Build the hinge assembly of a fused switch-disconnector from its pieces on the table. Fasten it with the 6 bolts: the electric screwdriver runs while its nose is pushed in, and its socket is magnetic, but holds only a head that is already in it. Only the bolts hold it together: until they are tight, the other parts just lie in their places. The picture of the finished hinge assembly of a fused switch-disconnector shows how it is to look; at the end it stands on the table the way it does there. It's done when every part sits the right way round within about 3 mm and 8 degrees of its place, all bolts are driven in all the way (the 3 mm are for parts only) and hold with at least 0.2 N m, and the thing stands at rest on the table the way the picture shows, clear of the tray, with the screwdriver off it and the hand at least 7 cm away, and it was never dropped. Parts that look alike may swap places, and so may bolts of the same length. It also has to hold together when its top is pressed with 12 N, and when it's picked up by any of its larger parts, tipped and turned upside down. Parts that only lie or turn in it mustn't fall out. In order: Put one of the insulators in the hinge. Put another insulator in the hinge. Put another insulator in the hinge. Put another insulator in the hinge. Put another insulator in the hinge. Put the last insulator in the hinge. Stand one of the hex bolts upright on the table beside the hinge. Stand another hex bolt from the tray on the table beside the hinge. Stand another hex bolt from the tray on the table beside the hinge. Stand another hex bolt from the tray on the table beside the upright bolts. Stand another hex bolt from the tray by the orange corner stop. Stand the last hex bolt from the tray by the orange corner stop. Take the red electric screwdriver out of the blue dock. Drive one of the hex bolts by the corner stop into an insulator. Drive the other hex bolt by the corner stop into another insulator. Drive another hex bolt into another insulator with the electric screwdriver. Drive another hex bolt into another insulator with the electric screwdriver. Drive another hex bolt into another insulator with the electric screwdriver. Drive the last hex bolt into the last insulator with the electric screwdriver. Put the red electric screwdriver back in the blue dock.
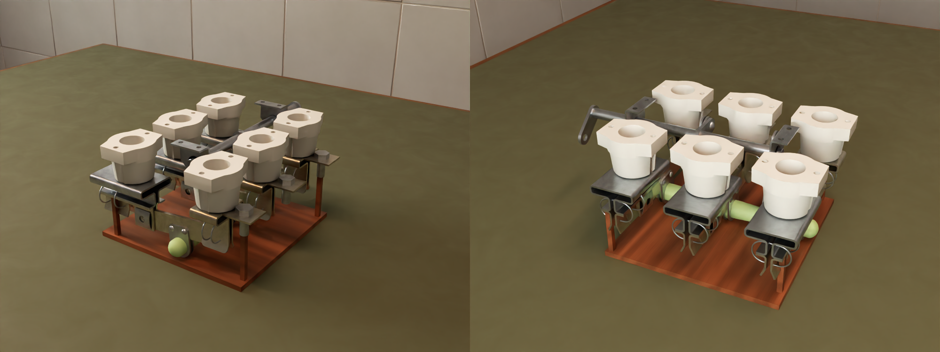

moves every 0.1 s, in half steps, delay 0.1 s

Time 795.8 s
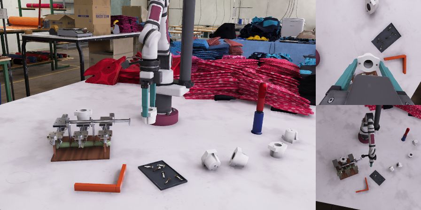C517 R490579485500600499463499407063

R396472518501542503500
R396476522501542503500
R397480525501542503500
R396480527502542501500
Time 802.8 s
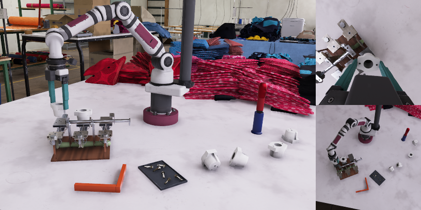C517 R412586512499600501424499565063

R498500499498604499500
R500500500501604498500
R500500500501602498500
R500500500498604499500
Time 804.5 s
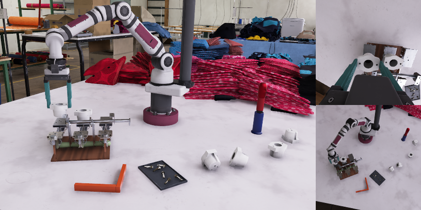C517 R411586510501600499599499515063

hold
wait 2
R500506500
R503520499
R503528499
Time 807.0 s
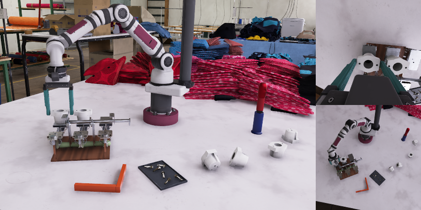C517 R411593510501600499599499514073

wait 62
R500498500
R500478500
R502452501500498500500
R511434493500494500500
R525430482500486500500
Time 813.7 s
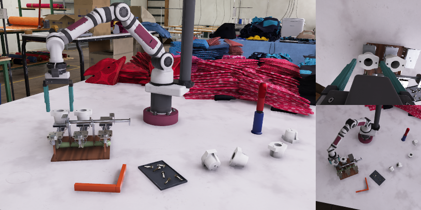C517 R412586510501600499599499515073

R550454467500472500500
R577484453500458500504
R593500448500452500500
R598504449501450498500
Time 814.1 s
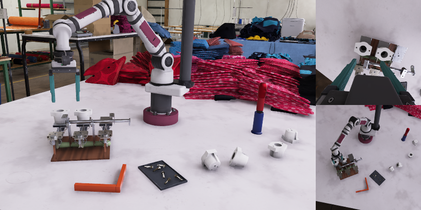C517 R422578504500600499594500534073

R598506453501448498500
R598508456501448498500
R600510457501446498500
R602510458499446497500
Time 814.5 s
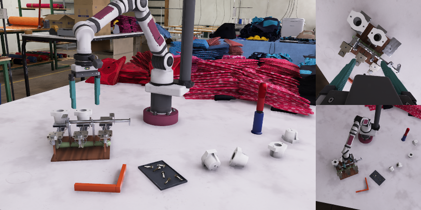C517 R443579493500600500575500567077

R602510454499444497500
R600512450499444497500
R596514452499444497500
R596512457499444497500
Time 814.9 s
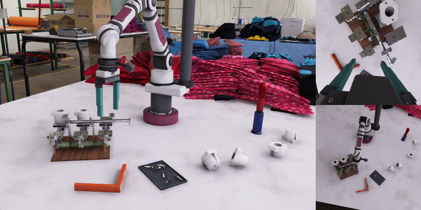C517 R465581484500600500542500591077

R601512463499444497500
R607514468499446497500
R608516476501446498500
R605518481501444498500
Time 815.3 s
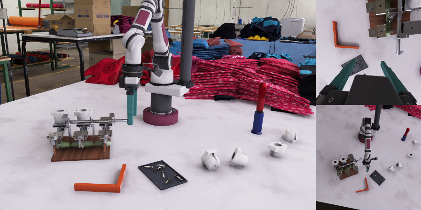C517 R487584476500600501501499600077

R606516486499444497500
R607514492499446497500
R609516497499446497500
R610516503499446497503
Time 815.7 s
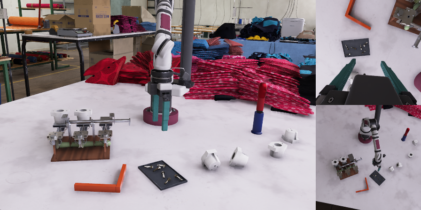C517 R509587473499600501461499592077

R609516509499446497500
R607514512501446498500
R607514508501446498500
R606516502501448498500
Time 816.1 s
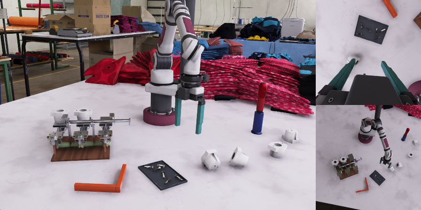C517 R532590475498600501428498570080

R607518501499450497500
R607520503499450497500
R609518509501452498500
R610514514501452498500
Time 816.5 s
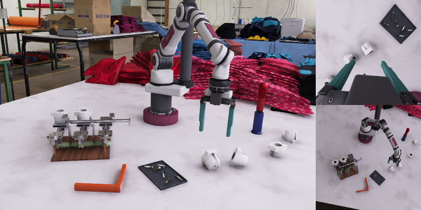C517 R555594476498600500407498538080

R609514520499454497500
R607516524500454496500
R605518527500454496500
R601520530499456497500
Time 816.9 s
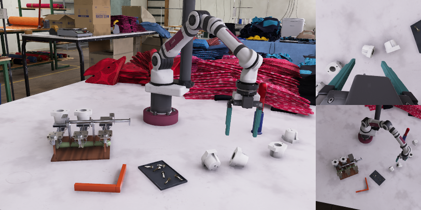C517 R577596480498600501400498504080

R601518534499456497500
R600518539501458498500
R597518541501460498500
R589518541499462497500
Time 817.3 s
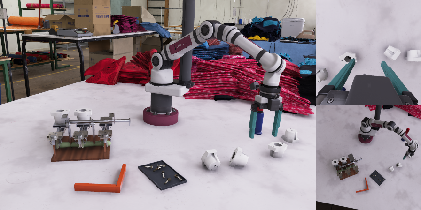C517 R599600487498600500404498472080

R570516535499472497500
R546512525501482498500
R524506514501490498500
R510502503499496497500
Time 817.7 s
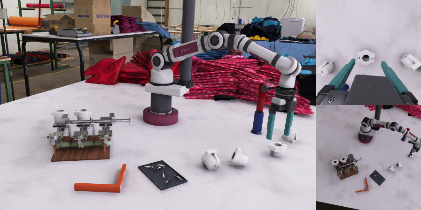C517 R613603494498600500412498452080

hold
hold
hold
hold
hold
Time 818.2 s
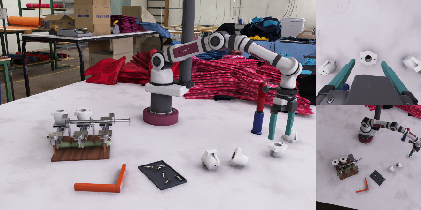C517 R614603495499600500413499451080

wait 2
R500506500
R500520500
R500534500
R500540500
R500538500
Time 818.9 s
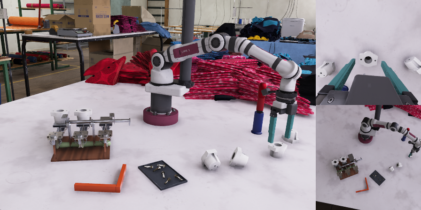C517 R614607495499600500413499451080

R500532500
R500522500
R500510500
hold
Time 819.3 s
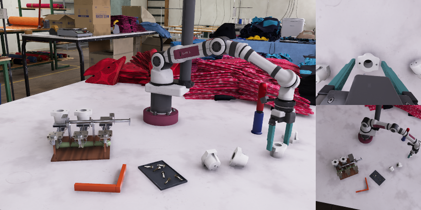C517 R614614495499600500413499451080

hold
R500500500500500500470
hold
hold
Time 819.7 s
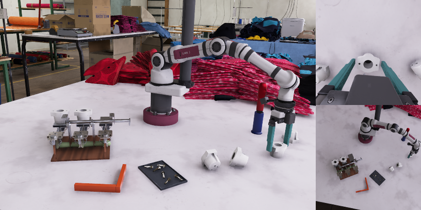C517 R614615495499600500413499451079

hold
hold
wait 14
R498490499
R497468498
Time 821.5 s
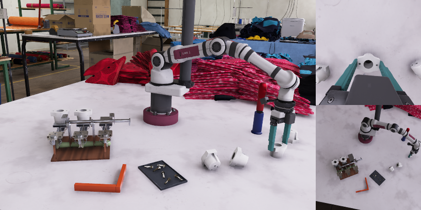C517 R614614495499600500413499451063

R485450491
R460446477500502500500
R436448462502504501500
R418454458501504503500
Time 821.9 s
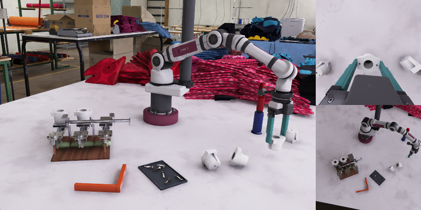C517 R608604491500600499412499452063

R409460458501504503500
R408460459499506502500
R407462461499506502500
R404464462501504503500
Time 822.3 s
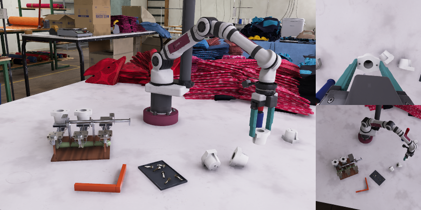C517 R589595482500600499411499455063

R405464464502504501500
R407466468501506503500
R407470473501506503500
R404470473501506503500
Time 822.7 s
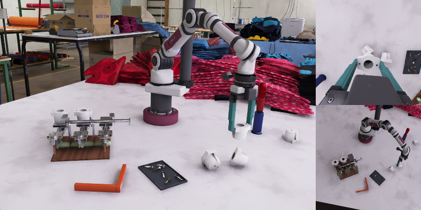C517 R569588475500600500409500458063

R400472476501506503500
R398474479501506503500
R397474481499506502500
R396472487499506502500
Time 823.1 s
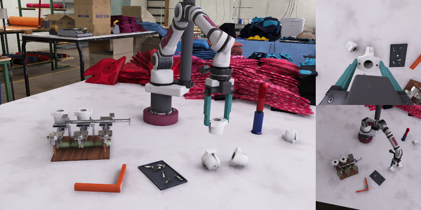C517 R548582470500600500407500462063

R393474492501506503500
R394476495501506503500
R394480495502506501500
R394480495502506501500
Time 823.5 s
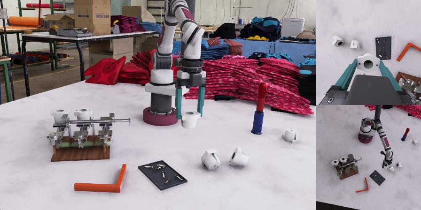C517 R525576468500600499406500466063

R394478495501506503500
R393478497501506503500
R394478498501506503500
R396478499499506502500
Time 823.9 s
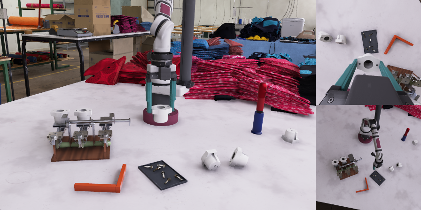C517 R503572468500600500405500470063

R395480500499506502500
R392484501501506503500
R393488504501506503500
R394488509499506502500
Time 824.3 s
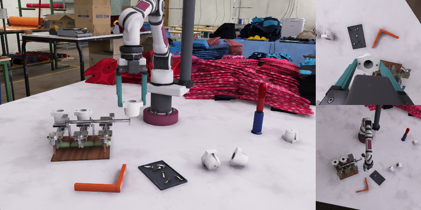C517 R480568468500600500403500474063

R392490513500506500500
R391494515502506501500
R390498516501506503500
R390500521501506503500
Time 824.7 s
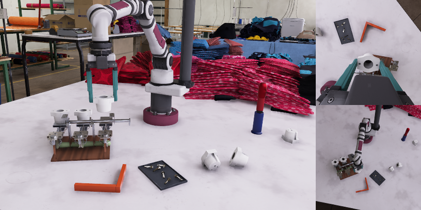C517 R457566471500600500402500479063

R392498522499506502500
R395500524499506502500
R399504526501506503500
R401506530501506503500
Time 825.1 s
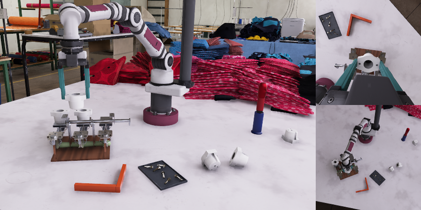C517 R432566477500600500401500483063

R407508531
R424512529499504502500
R447518522
R472524511
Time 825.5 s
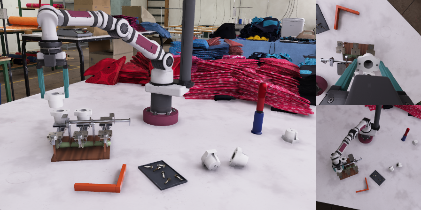C517 R417568483499600500401499486063

R488530505
R497534501
R501536498
R501534498
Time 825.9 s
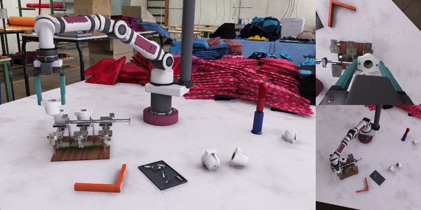C517 R415575484499600500401499486063

R500534500
R501534503
R501532503
R502530501
